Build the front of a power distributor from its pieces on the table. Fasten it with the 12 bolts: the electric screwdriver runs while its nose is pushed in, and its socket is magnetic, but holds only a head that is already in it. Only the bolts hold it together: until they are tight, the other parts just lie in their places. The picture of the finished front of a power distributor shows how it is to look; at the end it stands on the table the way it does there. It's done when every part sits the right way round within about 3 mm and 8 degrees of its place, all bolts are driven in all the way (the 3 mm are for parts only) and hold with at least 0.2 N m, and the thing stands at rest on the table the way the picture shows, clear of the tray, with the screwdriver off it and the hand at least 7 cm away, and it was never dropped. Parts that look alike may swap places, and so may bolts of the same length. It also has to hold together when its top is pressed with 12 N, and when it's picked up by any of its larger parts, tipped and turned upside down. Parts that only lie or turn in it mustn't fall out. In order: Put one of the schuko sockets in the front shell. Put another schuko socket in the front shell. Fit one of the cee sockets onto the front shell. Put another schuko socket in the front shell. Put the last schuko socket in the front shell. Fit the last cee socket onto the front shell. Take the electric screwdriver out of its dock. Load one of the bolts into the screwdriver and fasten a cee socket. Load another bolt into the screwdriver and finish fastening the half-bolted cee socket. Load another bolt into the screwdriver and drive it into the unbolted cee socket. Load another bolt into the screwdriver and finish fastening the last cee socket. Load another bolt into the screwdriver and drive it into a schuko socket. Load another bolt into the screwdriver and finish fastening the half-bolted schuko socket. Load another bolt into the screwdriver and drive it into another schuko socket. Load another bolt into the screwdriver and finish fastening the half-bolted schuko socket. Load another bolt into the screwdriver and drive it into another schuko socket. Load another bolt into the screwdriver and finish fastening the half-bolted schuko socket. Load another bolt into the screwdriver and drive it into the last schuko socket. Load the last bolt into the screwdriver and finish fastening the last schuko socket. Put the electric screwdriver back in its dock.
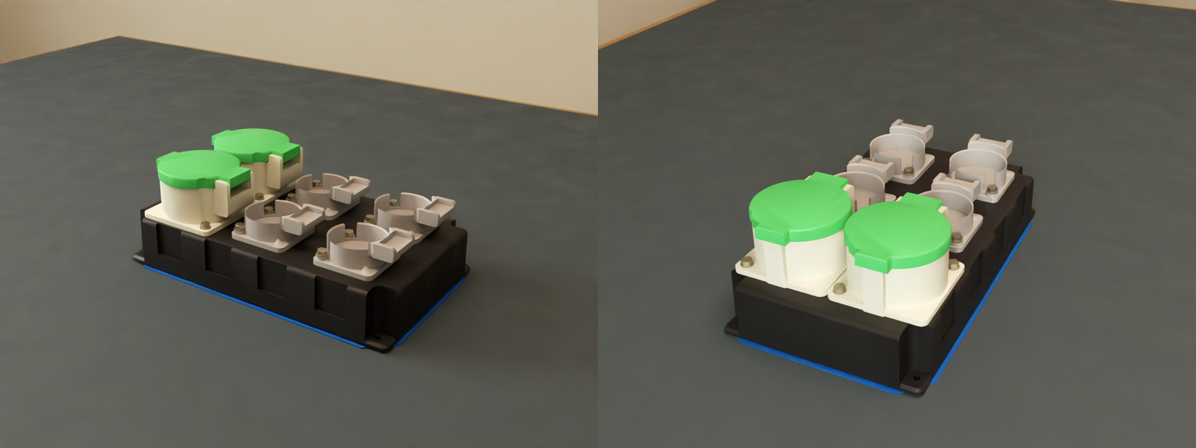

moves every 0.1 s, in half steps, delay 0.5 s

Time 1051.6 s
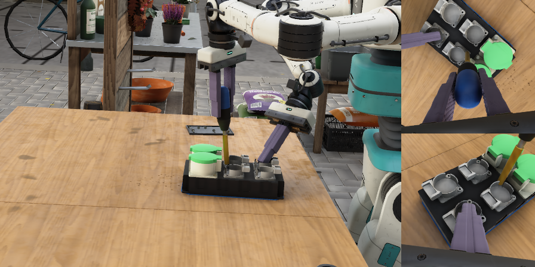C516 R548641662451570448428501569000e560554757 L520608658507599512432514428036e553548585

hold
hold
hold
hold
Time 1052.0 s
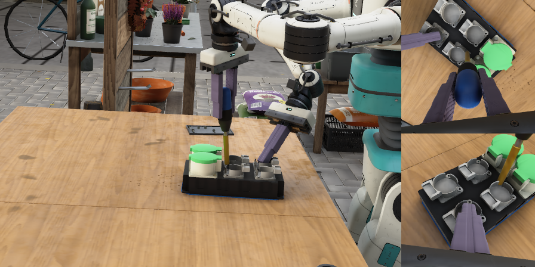C516 R548641662451570448428501569000e560554757 L521608657506599515432515428036e555548582

hold
hold
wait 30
L499500503
L501500506502502499500
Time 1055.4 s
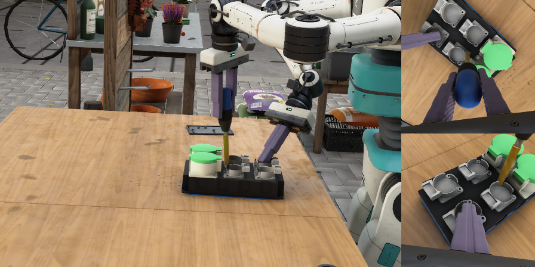C516 R548641662451570448428501569000e560554757 L521608657506599515432515428036e555548582

L502500508498502501500
L503500510497500499500
L503500510497500499500
L503500510497500499500
L503500510499500498500
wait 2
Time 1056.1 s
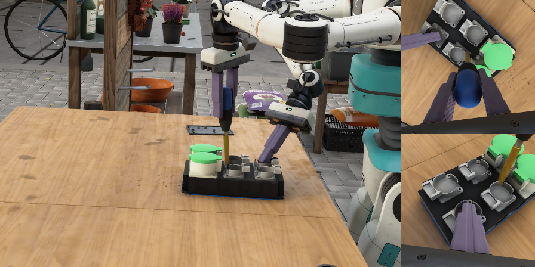C516 R548641662451570448428501569000e560554757 L521608657505599513431513429036e554548583

L501502502
Le501494497
hold
hold
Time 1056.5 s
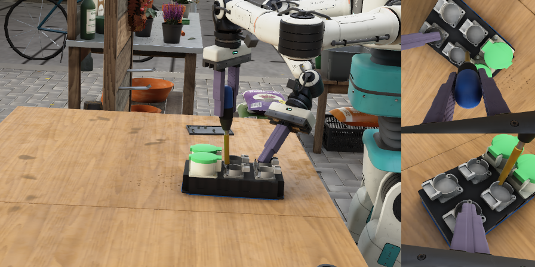C516 R548641662451570448428501569000e560554757 L522608659503600509431509428036e553547586

hold
hold
hold
hold
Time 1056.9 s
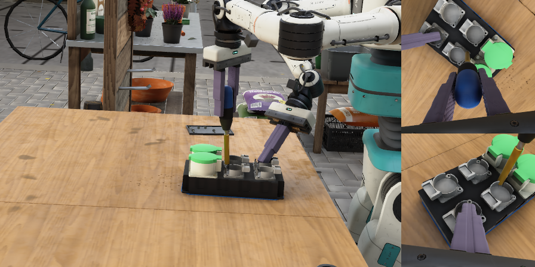C516 R548641662451570448428501569000e560554757 L522608659503600509431509428036e553546586

hold
hold
hold
hold
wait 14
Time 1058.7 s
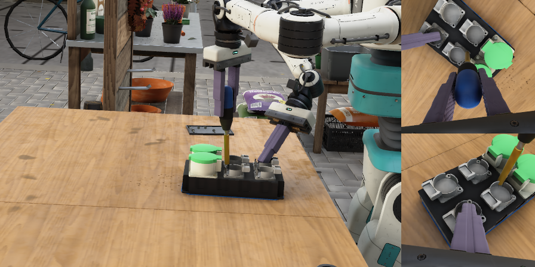C516 R548641662451570448428501569000e560554757 L522608659503600509431509428036e553546586

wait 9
L500502504
L496502504504500494500
L490502507502500490500
L488502508502500490500
L490500507503500492500
L494500505
hold
hold
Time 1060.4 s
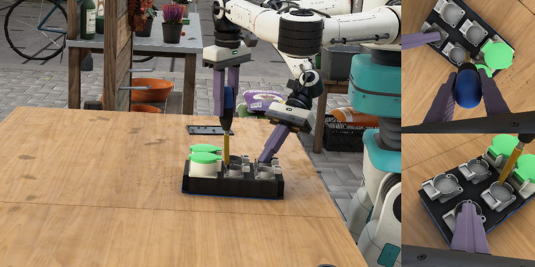C516 R548641662451570448428501569000e560554757 L521608659504600509431509428036e552546586

hold
hold
hold
hold
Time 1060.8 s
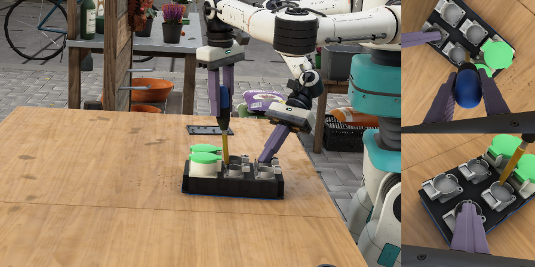C516 R548641662451570448428501569000e560554757 L520608660509599507432512428036e550546590

hold
hold
hold
hold
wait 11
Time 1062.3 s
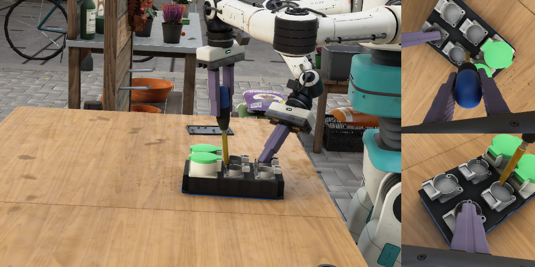C516 R548641662451570448428501569000e560554757 L520608660509599507431511428036e550546590

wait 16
L497502499508500494500
L495502494510498493500
L496502491512498492500
L496502493510500493500
L498502496
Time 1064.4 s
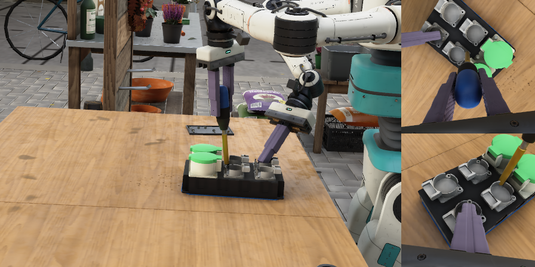C516 R548641662451570448428501569000e560554757 L520608660509599507431511428036e550546589

hold
hold
hold
hold
